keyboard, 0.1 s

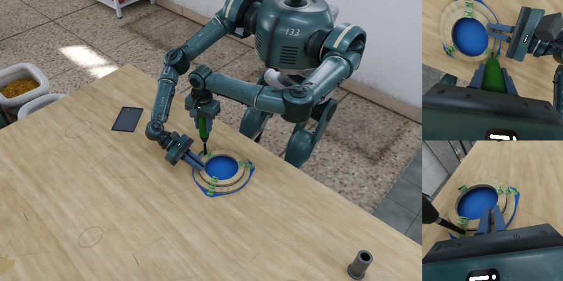R -69 960 810, 77 46 -43, -49 0 -87, 8. L -52 836 884, -1 100 0, -87 0 49, 33. Base. Camera 1759, -2 72 70, 100 3 0

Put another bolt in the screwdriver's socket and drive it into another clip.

L> x33
